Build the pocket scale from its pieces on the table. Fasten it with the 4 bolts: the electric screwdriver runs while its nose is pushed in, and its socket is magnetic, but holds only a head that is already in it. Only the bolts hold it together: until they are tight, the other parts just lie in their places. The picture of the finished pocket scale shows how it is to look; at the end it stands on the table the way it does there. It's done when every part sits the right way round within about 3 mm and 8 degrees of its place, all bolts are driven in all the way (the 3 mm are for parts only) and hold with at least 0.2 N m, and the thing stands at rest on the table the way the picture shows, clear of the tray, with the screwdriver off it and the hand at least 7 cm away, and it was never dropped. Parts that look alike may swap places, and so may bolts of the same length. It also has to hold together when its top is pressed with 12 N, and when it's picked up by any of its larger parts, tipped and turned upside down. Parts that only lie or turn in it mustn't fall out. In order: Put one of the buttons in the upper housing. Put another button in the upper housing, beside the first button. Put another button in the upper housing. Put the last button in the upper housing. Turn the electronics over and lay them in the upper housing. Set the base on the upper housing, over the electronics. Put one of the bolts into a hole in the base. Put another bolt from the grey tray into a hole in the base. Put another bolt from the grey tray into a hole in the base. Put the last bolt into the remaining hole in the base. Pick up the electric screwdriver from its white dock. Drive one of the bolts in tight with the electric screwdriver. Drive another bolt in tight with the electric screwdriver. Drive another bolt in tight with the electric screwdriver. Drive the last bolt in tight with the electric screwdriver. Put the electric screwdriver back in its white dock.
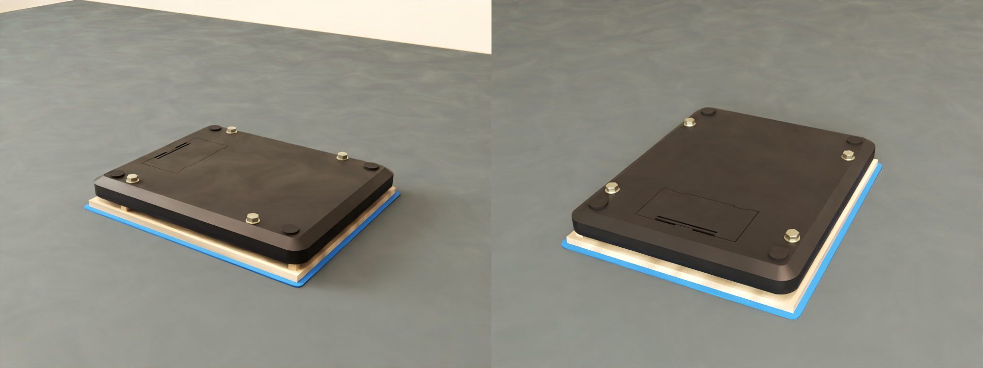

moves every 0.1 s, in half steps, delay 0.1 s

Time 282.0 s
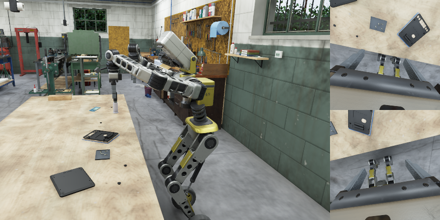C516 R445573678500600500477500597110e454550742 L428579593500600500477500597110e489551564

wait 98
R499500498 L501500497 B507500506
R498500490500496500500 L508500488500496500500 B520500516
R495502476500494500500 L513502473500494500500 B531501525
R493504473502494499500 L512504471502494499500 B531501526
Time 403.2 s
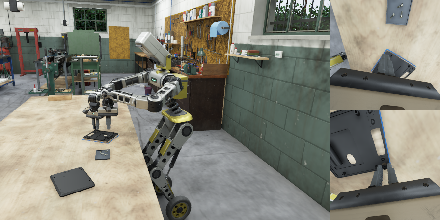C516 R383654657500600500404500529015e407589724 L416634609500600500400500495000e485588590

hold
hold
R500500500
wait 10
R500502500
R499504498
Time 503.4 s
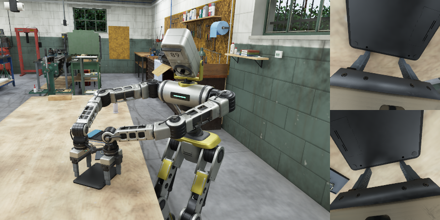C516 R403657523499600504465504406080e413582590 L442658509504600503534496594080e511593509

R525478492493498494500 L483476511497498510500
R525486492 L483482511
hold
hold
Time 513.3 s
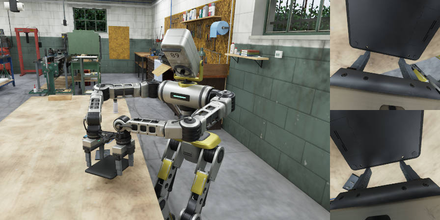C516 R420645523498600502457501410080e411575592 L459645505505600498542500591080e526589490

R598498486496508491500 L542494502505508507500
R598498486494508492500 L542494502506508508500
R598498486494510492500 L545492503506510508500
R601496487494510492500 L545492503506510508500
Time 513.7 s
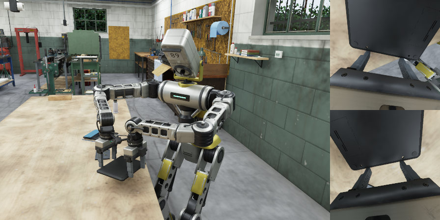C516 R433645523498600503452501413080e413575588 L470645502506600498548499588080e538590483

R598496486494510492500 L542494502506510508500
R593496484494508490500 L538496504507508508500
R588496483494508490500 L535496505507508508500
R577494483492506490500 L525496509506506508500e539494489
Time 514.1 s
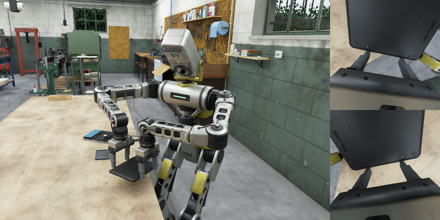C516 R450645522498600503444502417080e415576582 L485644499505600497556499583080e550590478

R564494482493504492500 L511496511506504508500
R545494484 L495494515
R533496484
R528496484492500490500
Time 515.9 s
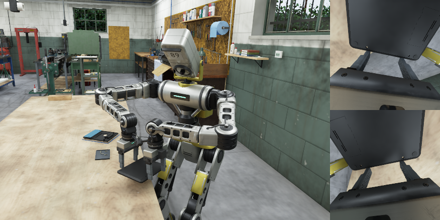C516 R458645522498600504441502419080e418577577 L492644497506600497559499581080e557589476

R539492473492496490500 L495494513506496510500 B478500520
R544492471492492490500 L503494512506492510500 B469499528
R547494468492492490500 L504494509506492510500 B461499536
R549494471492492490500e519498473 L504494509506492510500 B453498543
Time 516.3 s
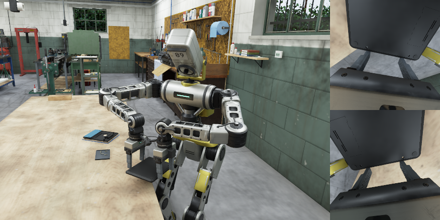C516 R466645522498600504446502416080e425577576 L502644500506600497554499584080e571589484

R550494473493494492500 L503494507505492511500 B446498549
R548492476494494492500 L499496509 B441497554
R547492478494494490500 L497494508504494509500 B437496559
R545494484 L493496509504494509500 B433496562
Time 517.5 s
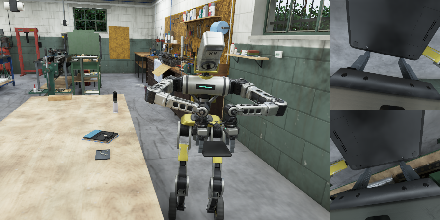C516 R549645571496600502505502400080e484577594 L591644573506600501495499600080e657589594

R513494505499504487500 L455496495500504511500 B455498542
R509496505499504487500 L452496494498504512500 B463499535
R505496507499506487500 L449496491498506512500 B471499527
R505496507500508489500 L448496489498506512500 B480500519
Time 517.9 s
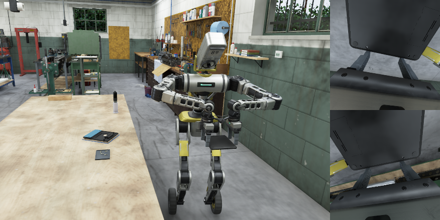C516 R559645590497600501515502401080e491577605 L601644597506600502485499599080e663589624

R502496506500508489500 L445496488499506509500 B488500510
R500494506502508488500 L443496489500508511500 B497500500
R496494506501508487500 L439498488498508512500 B505500487
R490494508499510487500 L435498488498510512500 B512500471
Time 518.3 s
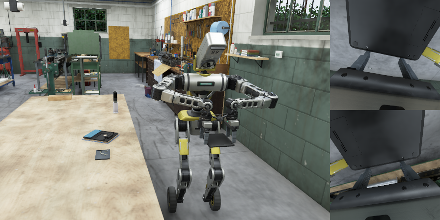C516 R556645596496600502512502401080e489577610 L598644602507600502487499599080e660590630

R484496509499512487500 L428496488498512512500 B517499456
R482496509500514489500 L425496490500514511500 B521499443
R485494511498512490500e466494518 L427496495501512513500e454496482 B524499435
R496494510497510488500 L436496502501510513500 B526498430
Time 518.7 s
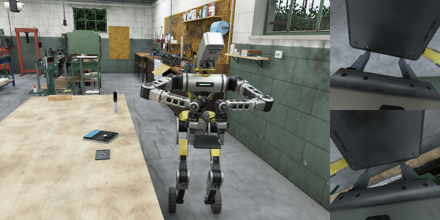C516 R539645594497600502496502400080e471577617 L582644592507600500504499600080e643590609

R507494508497506488500 L447496509501506513500 B527498430
R516496502 L457496511 B526498433
R528494495 L472496511 B522499440
R540492486495496489500 L487496510503496512500 B518499451
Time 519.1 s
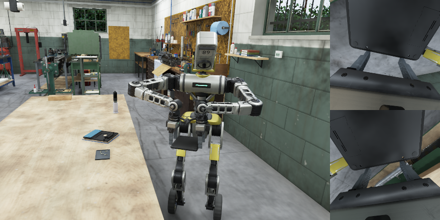C516 R510645593497600503466502406080e452576630 L550644579506600499533499594080e618589583

R550492480494492490500 L499496509503492512500 B513500465
R558494472494490490500 L509496507505490511500 B507500481
R564494467494488492500 L518496506504486509500
R565492469494486492500 L516494507504486509500
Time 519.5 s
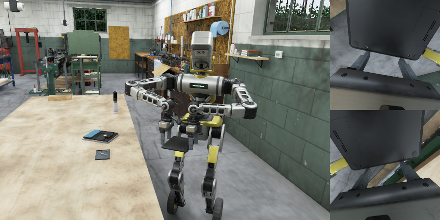C516 R502645592498600503459502409080e448576634 L541644574506600498540499591080e610589571

R555492475494490490500 L506496508505490511500 B500500499
R541494483 L489496511 B502500497
L477496512 B502500495
L472496511 B502500495
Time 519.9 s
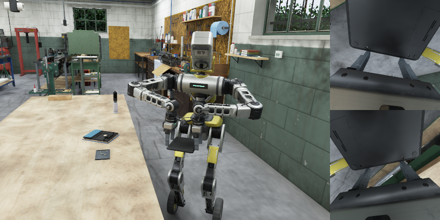C516 R507645588497600503466502406080e453577629 L547644573506600499534499594080e616589571

R527494493 B502500494
R526494494 L471496514 B503500493
R526494494495500489500 B504500491
R526494494 L471496514504500509500 B504500490
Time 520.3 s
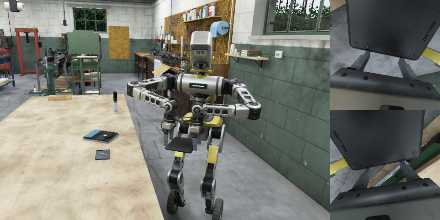C516 R505645588497600503464502407080e451577630 L545644573506600499536499593080e613589570

R526494494494502490500 L470496512 B504500490
L471496514503502512500 B504500489
R527494491 L471496514 B504500488
R525496492 B505500488
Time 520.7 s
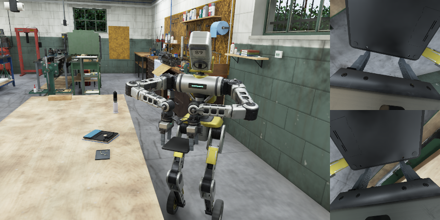C516 R502645588498600503460502408080e449577633 L540644572507600498539499592080e609589566

L472494516 B505500487
R525494492 L472494516 B505500486
R525494492 L472496516 B505500485
L472496516 B506500485
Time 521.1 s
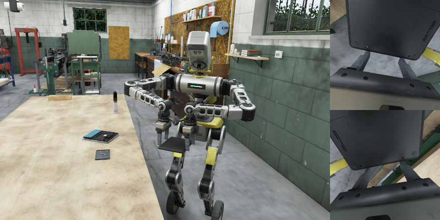C516 R497645589498600503457502410080e446577636 L535644571506600498543499590080e603589563

R526494489 B506500484
R526494489494502490500 L474496515 B506500484
B507500483
R526494489 L475496517506500510500 B507500483
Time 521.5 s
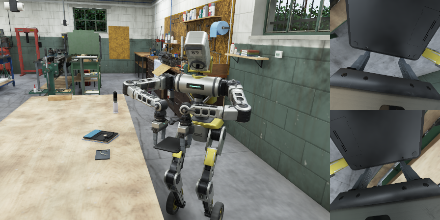C516 R492645590498600503452502412080e443577639 L529644570506600498548499588080e597589559

L473496518 B507499482
R526494489 B506499482
R525494488 B507500482
L476496516506500510500 B507500482
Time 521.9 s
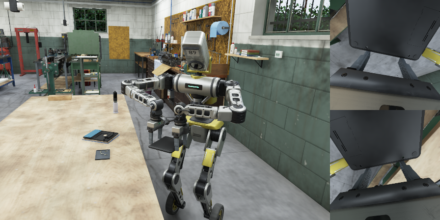C516 R486645592498600503447502415080e440577643 L522644569506600498553499585080e589589554

B507500482
B507500482
B507500482
B507500482
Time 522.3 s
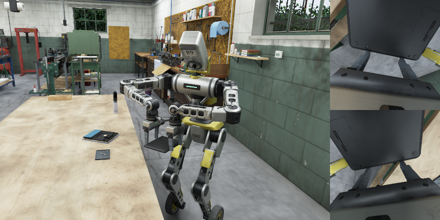C516 R481645593498600503443502418080e438577647 L516644569506600497557499582080e581589550

R524494486 B507500482
B507500482
B506500482
B506500482
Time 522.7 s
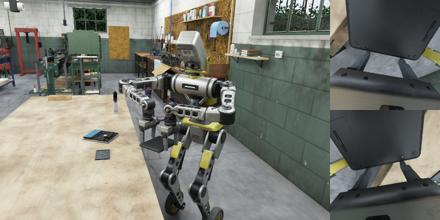C516 R475645595499600503438502422080e435577651 L508644569506600497562499579080e573589547

R525494483 B506500483
B507500484
L482496520 B506500484
R525494481 B506500485
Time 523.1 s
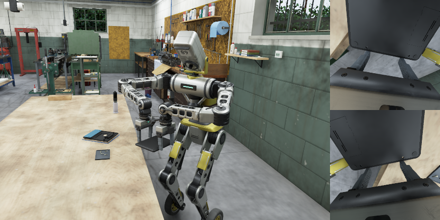C516 R470645597499600503434502425080e433577655 L502644569505600497566499575080e566589544

R525494481 B505500485
R524494479493498492500 L482496520507498508500 B505500486
R524494479 B505500487
R526494479 L485496521 B505500488
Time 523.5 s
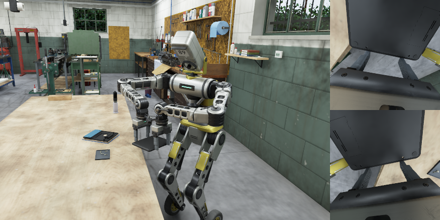C516 R466645599499600504431502428080e432577658 L497644569506600497569499573080e560589541

B505500488
R524494479 B504500489
L483494522 B504499490
R523494478491498493500 L485494521508498510500 B504499491
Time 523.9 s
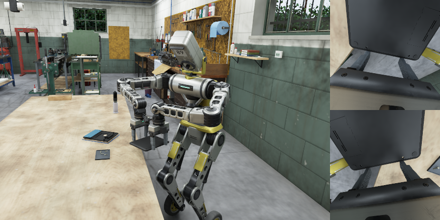C516 R463645600499600504429502430080e431577660 L493644570506600496571499570080e554589539

R523494478 L484496519 B503500491
R525494477 L484498519 B502501492
R525494477 L486496519 B502500494
R525494477 L487496521507498508500 B502500495
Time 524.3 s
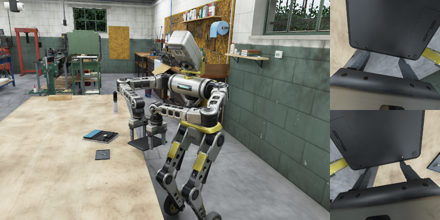C516 R461645601499600504428502431080e430577662 L490644570505600496572499569080e551589538

R523494478491498493500 L485496521 B502500496
R523494478 L485496521 B501500497
R525494477 L484496519
L485496521507498508500 B501500499
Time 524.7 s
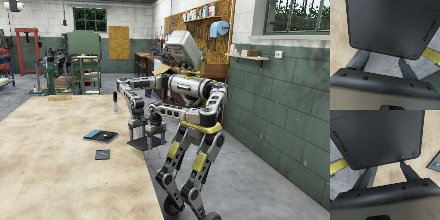C516 R460645600499600504427502431080e430577662 L490644570505600496573499569080e550589537

B502500495
R517494484e499496503 L476496527508500510500 B506500484
R509494496490506491500 L465494536508506510500 B511500470
R504496509490510491500 L455496544507510508500 B517499456
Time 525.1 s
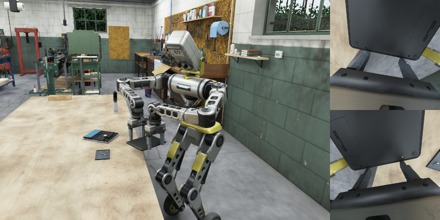C516 R459645602498600504426502433080e430577664 L487644570505600496574499567080e547589537

R502496514491512493500 L453496549509512507500 B521499445
R503494514491512493500 L457496552509510507500 B525499436
R505494507490510496500 L464496549509510507500 B527498430
R507494501490508496500 L471496546509508507500 B528498426
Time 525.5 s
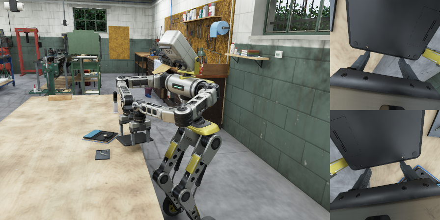C516 R445645615500600504414502449080e425576684 L467644579504600495586499551080e516589537

R508494494 L480496545 B528498425
R511494485 L487496538510502504500 B527498428
R511494474 L494496528 B525498434
R511494463488498498500 L500496522510496504500 B522499442
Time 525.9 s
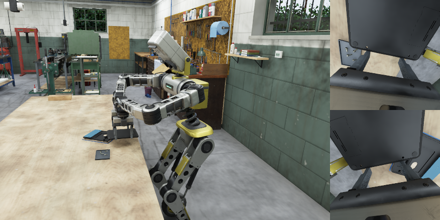C516 R427645639501600504403502476080e426576707 L438644597503600494597499524080e480589543

R509494453488494498500 L505496513510494504500 B518499452
R507494443488492498500 L508496503512492504500 B513500465
R505494438488490498500 L510496498512490502500 B508500479
R506492430489488500500 L513496490512488502500
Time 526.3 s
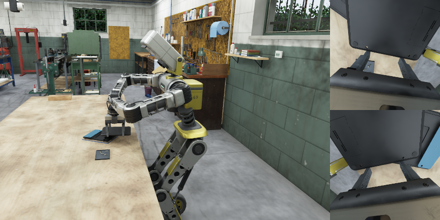C516 R420645648501600504401502487080e428577716 L425644606502600494599499513080e459589546

R506492430489488500500e487498458 L514496492512488504500
R507494439487490499500 L511494500512490504500
R509494453487494499500 L505494511
R507494465 L500496522510496503500
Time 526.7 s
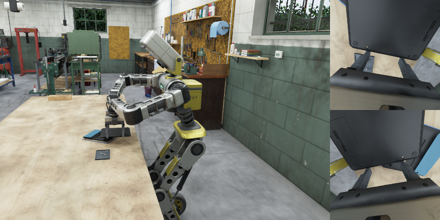C516 R419645641501600504402502481080e426576710 L427644600502600494598499520080e462590540

R509494468488498498500
hold
hold
R509494470 L498496527
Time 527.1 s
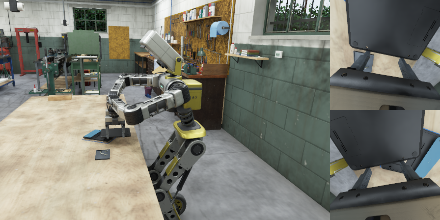C516 R419645640501600504402502479080e426576709 L428644599503600494598499521080e462590540

hold
L496496528
R508494471
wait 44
R506492474489502500500 L492496529512502504500
R501490480491506499500 L480498536517506504500
R492490490494512500500 L464498543517512504500
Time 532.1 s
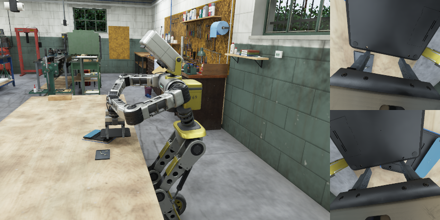C516 R419645640501600504402502480080e426576708 L428644599503600494598499521080e462590540

R480492499494520500500 L444498549514520503500
R473494507491526499500 L432494556512526502500
R468496511489528500500 L425492561512528502500
R466494512488530503500 L424492563512530502500
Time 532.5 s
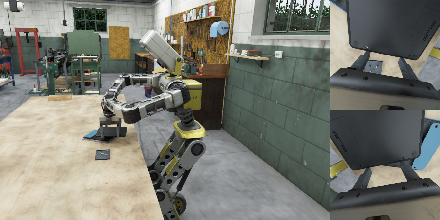C516 R414644645501600506400502494080e426576711 L417644603502600497600499507080e458589546

R463494511488530503500 L424494562511530500500
R463494511490530502500 L426496563511528500500
R464498508493528503500 L433502562509528501500
R470504506493524503500 L444508558509524501500
